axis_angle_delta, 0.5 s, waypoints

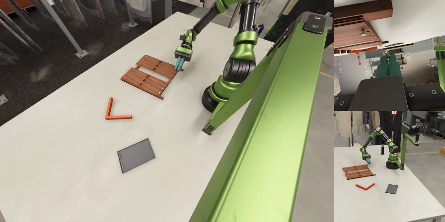R 285 -18 67, -19 89 -42, -98 -21 0, 6. Camera 19 448 528, 28 -38 -88, -80 -59 0

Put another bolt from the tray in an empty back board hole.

position: -0.3 -3.1 -1.8; rotation: 0.79 0.17 -0.58 6.8; gripper: 0.0
